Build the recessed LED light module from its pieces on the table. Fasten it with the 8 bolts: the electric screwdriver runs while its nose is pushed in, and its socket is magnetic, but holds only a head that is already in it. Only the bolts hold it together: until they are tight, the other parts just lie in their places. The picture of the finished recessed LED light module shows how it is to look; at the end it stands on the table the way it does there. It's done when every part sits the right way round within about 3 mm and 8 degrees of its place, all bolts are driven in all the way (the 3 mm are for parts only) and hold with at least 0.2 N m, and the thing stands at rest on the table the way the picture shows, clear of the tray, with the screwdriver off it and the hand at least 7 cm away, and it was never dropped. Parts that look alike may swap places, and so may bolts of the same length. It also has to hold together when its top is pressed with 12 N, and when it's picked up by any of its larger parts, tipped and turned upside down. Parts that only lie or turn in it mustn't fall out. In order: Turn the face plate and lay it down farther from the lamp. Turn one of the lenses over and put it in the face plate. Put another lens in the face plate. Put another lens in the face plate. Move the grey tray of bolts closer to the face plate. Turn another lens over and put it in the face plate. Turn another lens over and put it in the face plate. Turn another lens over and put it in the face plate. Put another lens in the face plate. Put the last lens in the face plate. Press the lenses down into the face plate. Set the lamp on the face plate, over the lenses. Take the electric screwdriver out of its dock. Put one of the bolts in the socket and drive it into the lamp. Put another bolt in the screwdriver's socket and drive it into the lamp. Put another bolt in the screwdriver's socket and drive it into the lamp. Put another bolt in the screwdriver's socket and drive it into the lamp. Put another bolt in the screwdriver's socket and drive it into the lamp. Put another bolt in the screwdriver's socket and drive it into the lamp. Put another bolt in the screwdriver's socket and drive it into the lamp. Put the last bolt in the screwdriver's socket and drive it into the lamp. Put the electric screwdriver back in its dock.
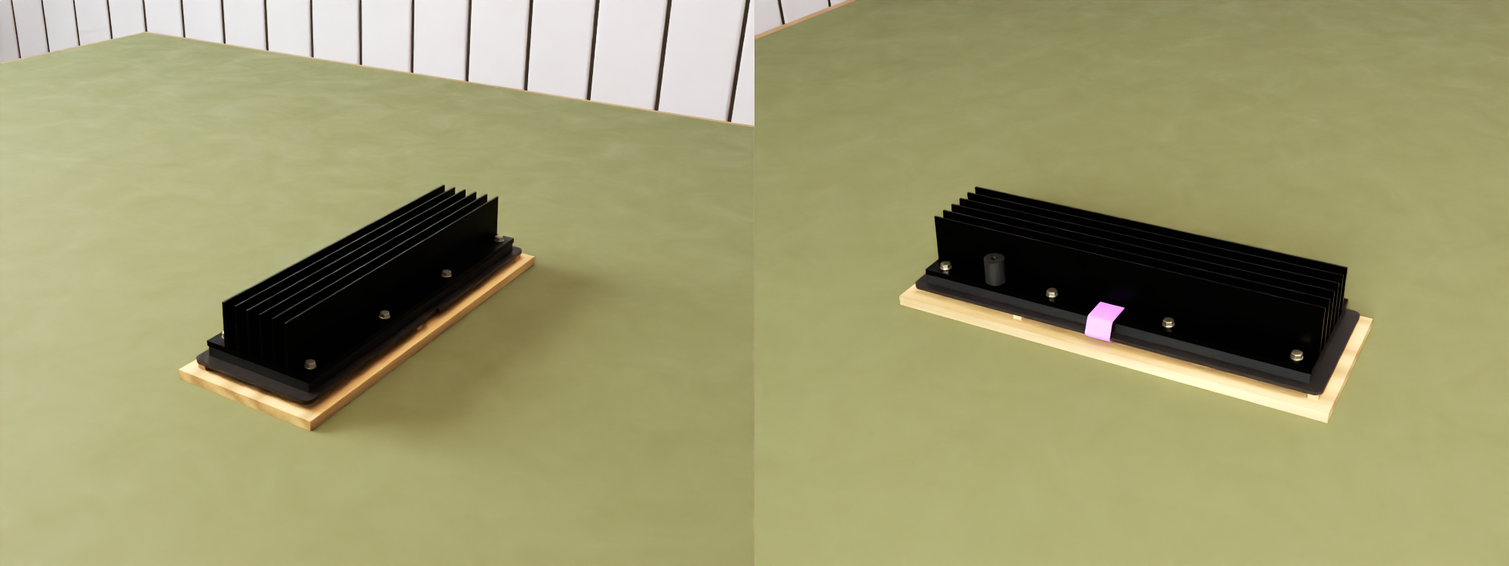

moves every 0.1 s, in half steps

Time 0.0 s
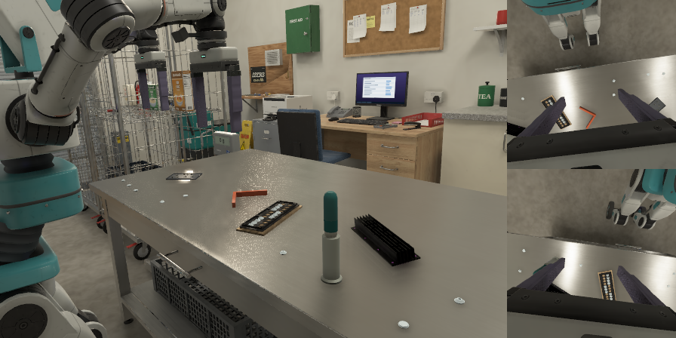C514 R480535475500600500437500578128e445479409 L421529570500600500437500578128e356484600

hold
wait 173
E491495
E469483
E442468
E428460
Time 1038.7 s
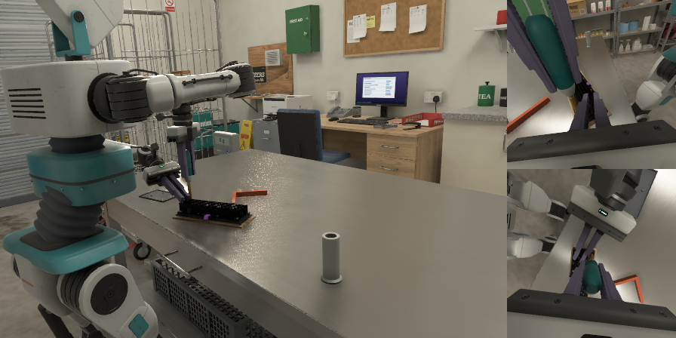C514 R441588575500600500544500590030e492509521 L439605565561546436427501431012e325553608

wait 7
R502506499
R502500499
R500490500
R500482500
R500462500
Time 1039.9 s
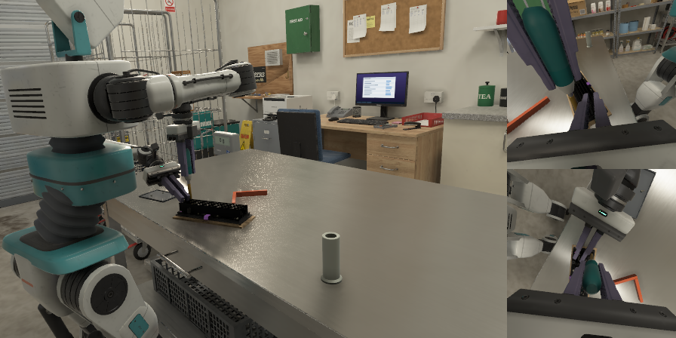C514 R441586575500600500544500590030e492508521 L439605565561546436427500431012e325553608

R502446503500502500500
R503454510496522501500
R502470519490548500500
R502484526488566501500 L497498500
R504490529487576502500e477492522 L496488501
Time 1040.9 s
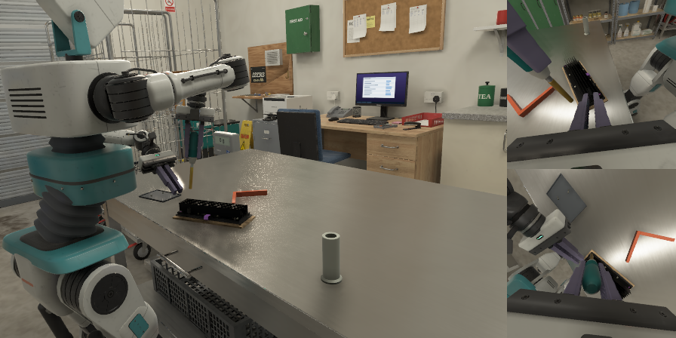C514 R445574585483598489599517499030e488504525 L430601576553562442427500432012e321541613

R515494506495580514500 L442504573526504525500
R513492500498580514500 L442504573526504525500
R510492497498580514500 L445502573528504524500
R506494495500576513500e538492444 L445502573528504524500e494458509
R503496490502572513500 L444502572528504524500
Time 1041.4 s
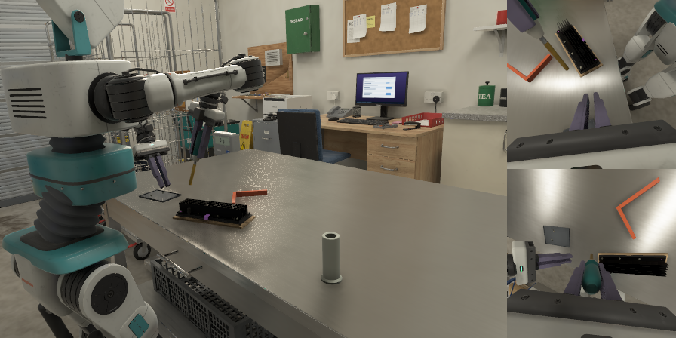C514 R448573586468594507568528432030e499505512 L414602596535585460424500435012e318529615

R500494490504562512500 L445504573529504526500
R498494491502548509500 L446506572529504526500
R496496495502534506500 L448512571529504526500
R498498497501522504500 L448522568531504525500
R500500497500512503500 L455530561531504525500
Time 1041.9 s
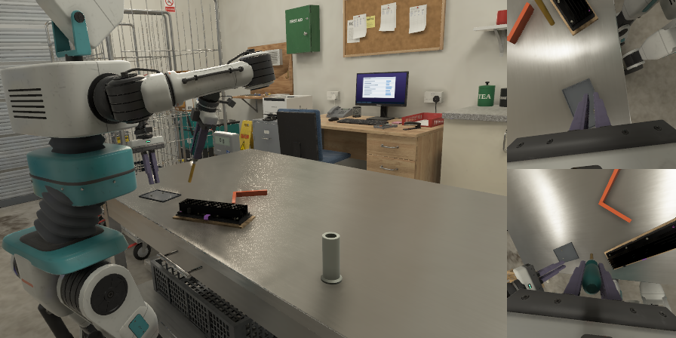C514 R448572584467591523531534411030e504503502 L399604617512598485422500437012e318523617

R499500498 L461536554531504525500
L469538543528502521500
L478536531522502516500
L486528518514502512500
L490518510509500508500
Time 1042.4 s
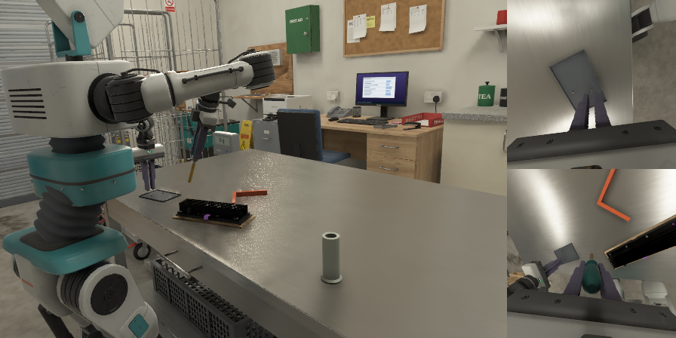C514 R447572584467591524530534411030e504503501 L391614627494600507421500439012e324525618

R500498500502502499500 L496508505505500504500e507496502
L498502501
R500498500500500500500
hold
hold
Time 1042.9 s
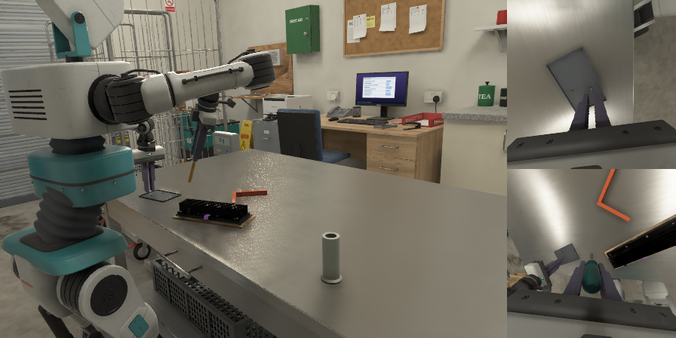C514 R447572584467591524529534411030e504503501 L391615628492599510421500439012e325524618

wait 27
L500502500
L500506500500502500500
L499508498
L499510498500504500500
L500512500
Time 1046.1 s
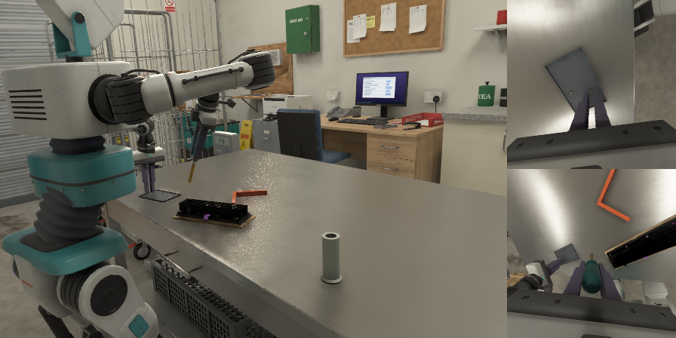C514 R447572584467591524529534411030e504503501 L391616628492599510420500440012e325525618

L500512500500502500500
L500510500500502500500
L498506501
L498504501
L499504498
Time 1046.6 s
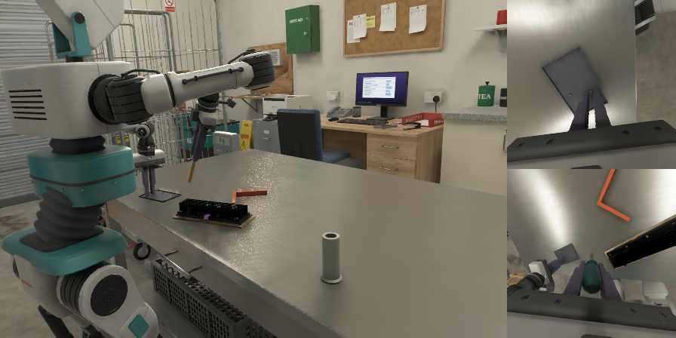C514 R447572584467591524529534411030e504503501 L390619628493599510419500442012e325526618

L500504497
L502504499
L500504500
hold
L498506501
L500508500
L500500500
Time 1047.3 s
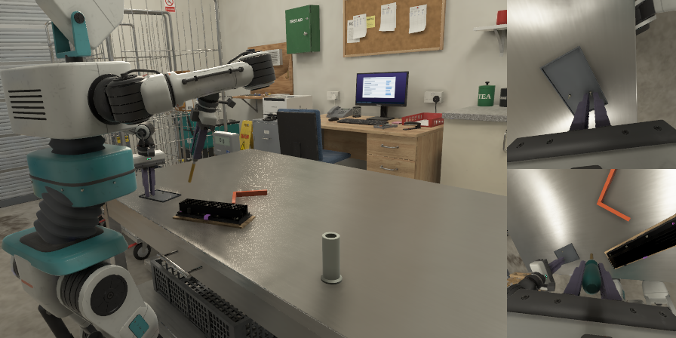C514 R447572584467591524529534411030e504503501 L390619628493599510419500442011e325526618

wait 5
L500500500500500500488
hold
hold
hold
hold
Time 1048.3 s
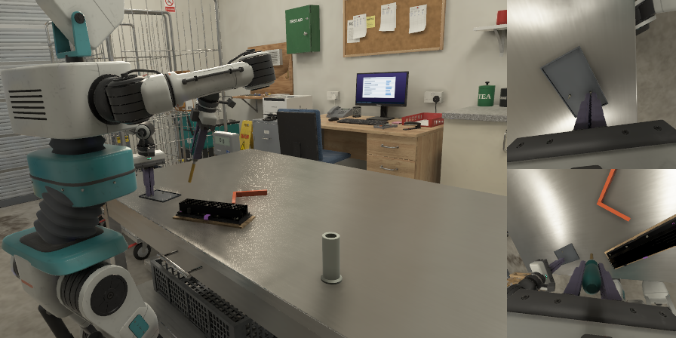C514 R447572584467591524529534411030e504503501 L390619628493599510419500442002e325526618

hold
hold
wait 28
L500496500
L500490500
L502480499498500497500
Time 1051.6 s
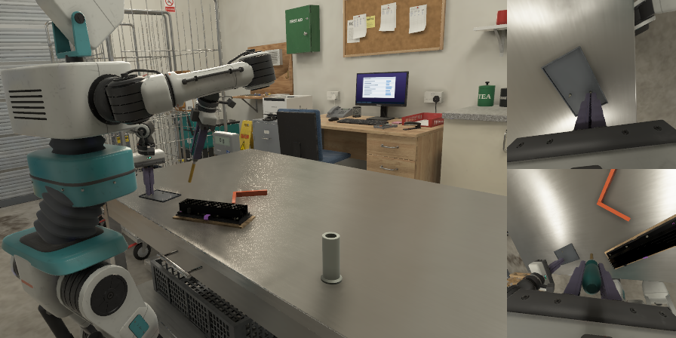C514 R447572584467591524529534411030e504503501 L391618627493599509419500442002e325526618

L506472495494498495500
L512464489486494491500
L520456483477490482500
L533458473471488477500
L547468463468486474500
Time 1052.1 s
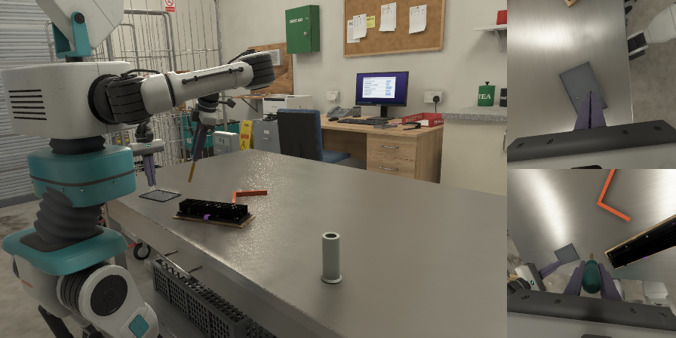C514 R447572584467591524529534411030e504503501 L397607622508599490424500436002e319523617

L561480455469486471500
L566490451469486471500
L567500450471486471500
L569506446473486470500
R497504502 L568512447473488467500
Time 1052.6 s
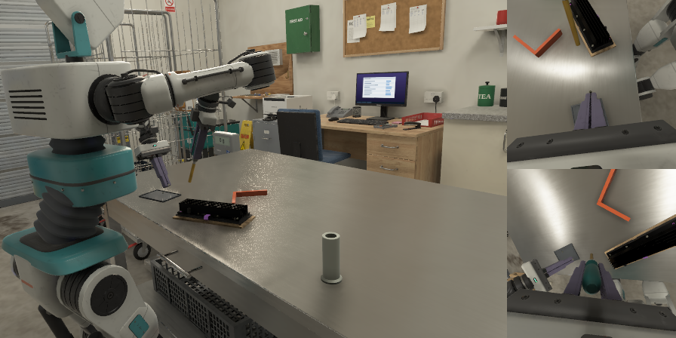C514 R447572584467591524529534411030e504503501 L415606608537587466433500426002e319530616

R490512507 L563518454475488469500e498538491
R484526512 L551524462477488472500
R478540517 L540526470482490476500
R476540515 L526522481486492481500
R483528510 L513516490492494489500
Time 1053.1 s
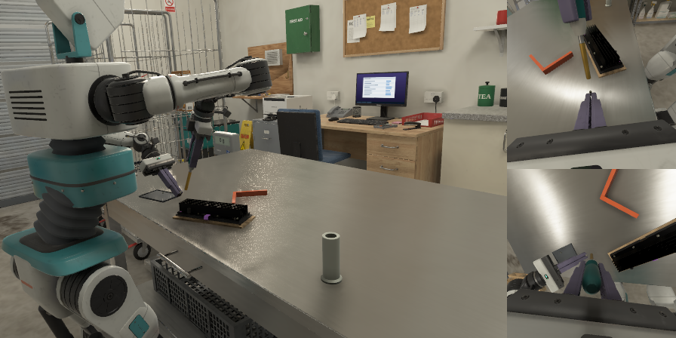C514 R442581587467591524529534411030e502507507 L427612600558569456440500420002e319541613

R491514504 L508510497497498492500
R497504502
L500500500500500500500
hold
L499500498
hold
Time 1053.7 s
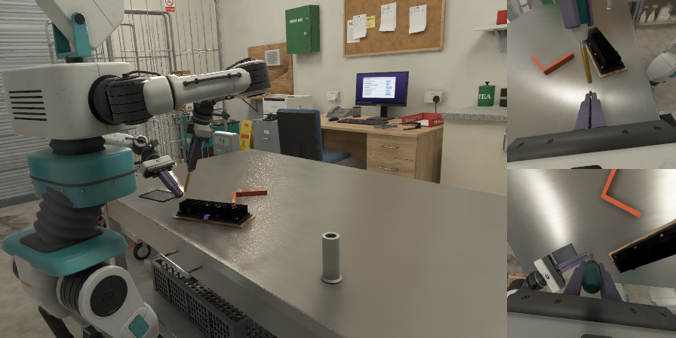C514 R441582588467591524529534411030e501508508 L427613599560567456440501420002e318543612

hold
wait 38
R498498501
R490498507
R482498513
R482504513
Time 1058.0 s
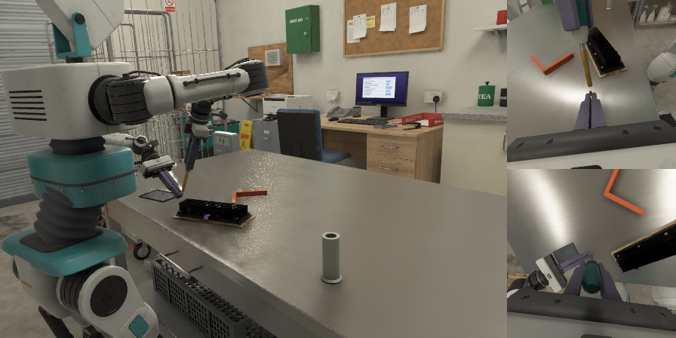C514 R439582590467591524529534411030e500508510 L427613599560567456440501420002e318543612

R486512511
R491512504
R497506500
R500502500 L500498500
R500500503
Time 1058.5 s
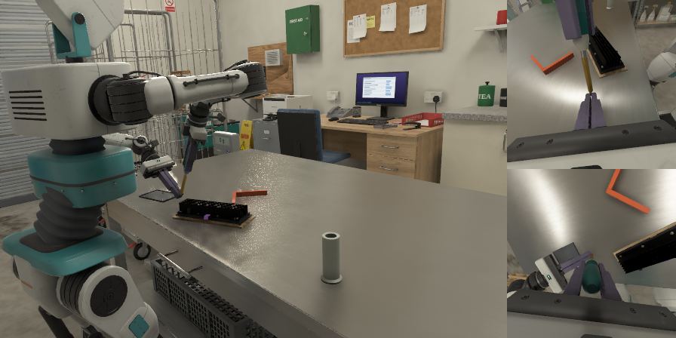C514 R438584591467591524529534411030e499509512 L427613599559568456440501420002e318543612

R497500502
R496500501
hold
R498502497
R499502498
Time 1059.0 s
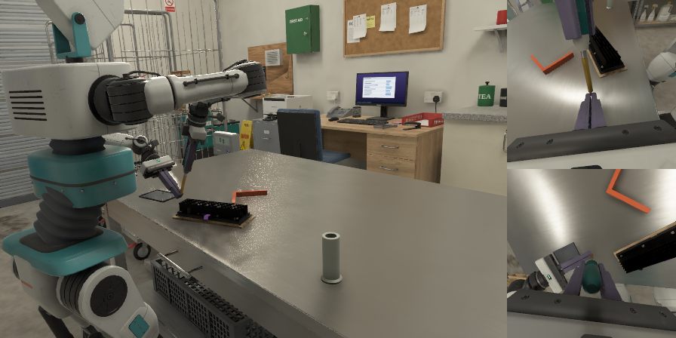C514 R437584591467591524529534411030e499509512 L427613599559568456440500420002e318542612

R502502499
hold
R500502500
hold
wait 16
R498502501502498499500
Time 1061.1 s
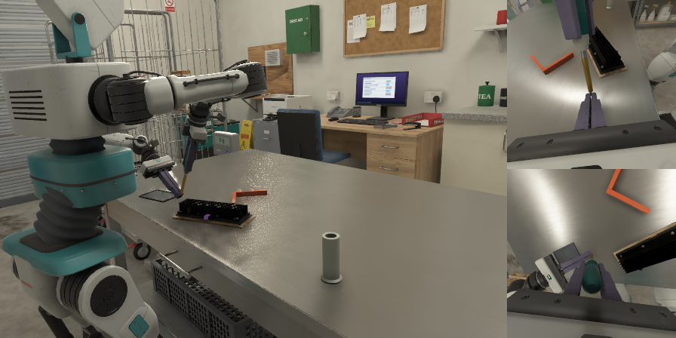C514 R437584591467591524529534411030e499509512 L427613599559568456440501420002e318542612

R497504500505488496500
R496504501506480495500
R498504501508476494500
R498504501508476494500
R500502500508476494500
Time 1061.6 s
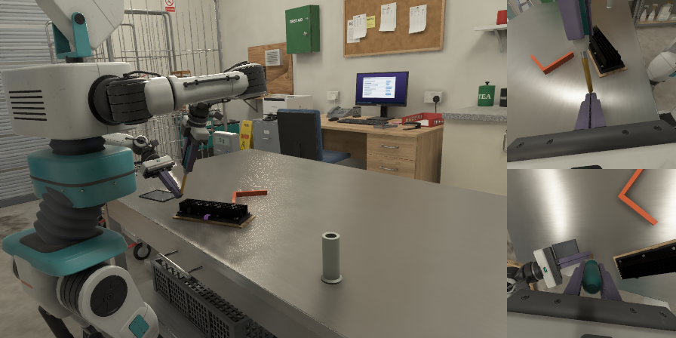C514 R437585591467591524547538421030e499510512 L427614600559568456440501420001e318542612

R500502500508476494500
R498502501508478494500
R498502501508478494500
R497502500508476494500
R497504500509476496500
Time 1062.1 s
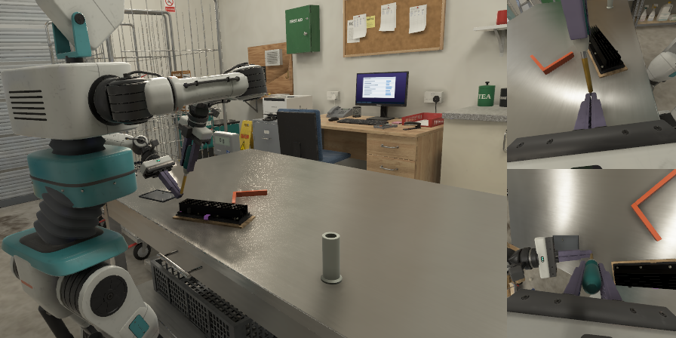C514 R437584591468592524566540436030e499511512 L427614600559568456440501420002e318542612

R497504500509476496500
R498504501508476494500
R498502501508476494500
R498502501508476494500e498498501
R498502501508476494500 Le500498500
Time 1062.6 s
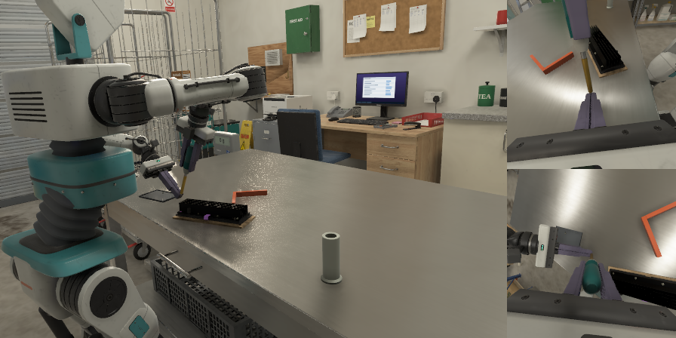C514 R437585591467592524580540455030e499511512 L427614599559568456440501420001e318543612

R498500501509476496500
R498500501511476494500
R499504498508476494500
R497502500508476494500
R497502500508476494500
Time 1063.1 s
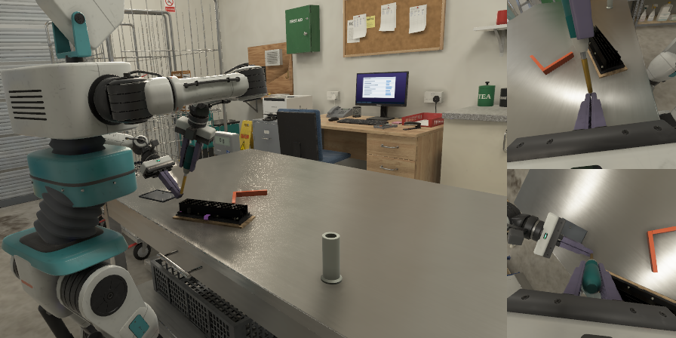C514 R437585591468591524590538478030e499511512 L427613599559568456440500420002e319542612

R500502500508476494500
R498502501508476494500
R498502501508478494500
R498502501508478494500
R498502501509476496500
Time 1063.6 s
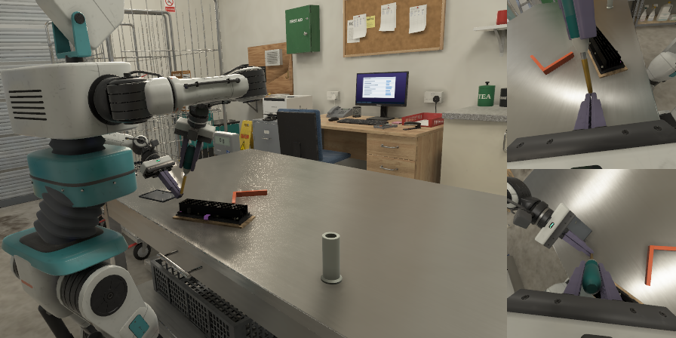C514 R437585591468592524594533501030e499512512 L427613599559567456440501420002e319542612

R500502500509476496500
R499502498508476494500
R499502498506482495500
R499500498498500501500
R500500500495514506500
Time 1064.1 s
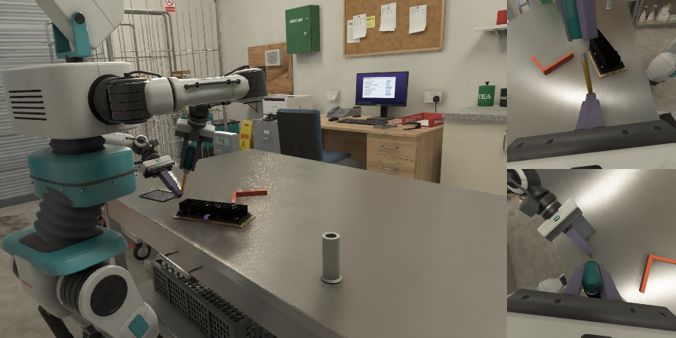C514 R438585591468592524595530512030e499512512 L427613599559567456440501420000e319542612

R500500500496510505500
R497500500498504501500
hold
hold
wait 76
L502500499500500500515
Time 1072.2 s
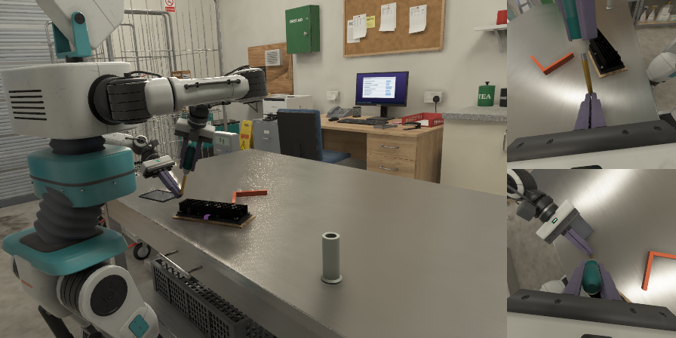C514 R437585591468591524595531508030e499512512 L427613599559567456440501420002e318542612

L502500499500500500510
L500500500
hold
hold
hold
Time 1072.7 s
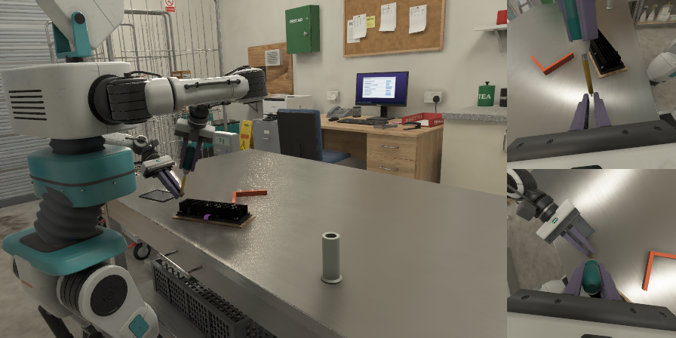C514 R437585591468591524595531508030e499513512 L427613599559567456440501420012e319542612

L497500502
L488502507
R504496499500498500500 L488498507500502500500
R510488497499494498500 L497488500499504498500
R521480492498486497500 L507482492500506500500
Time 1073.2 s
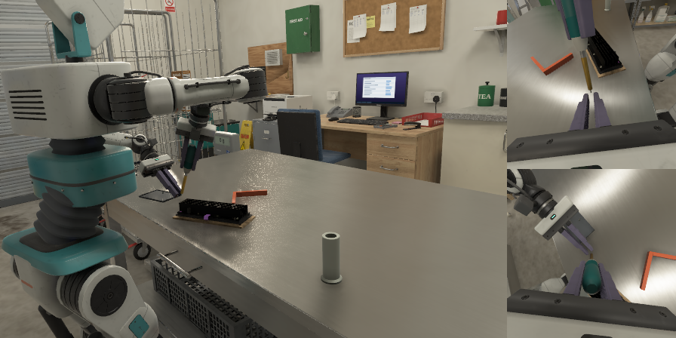C514 R439584590467592522594531512030e499512512 L426612600559567455439501421012e318542612

R535470487497476492500 L509480488500506500500
R548468477494470489500 L509480488500506500500
R556470468493464488500 L508478491500506500500
R560476463495462486500 L518472481500508500500
R565480460496464485500 L538462457499514498500
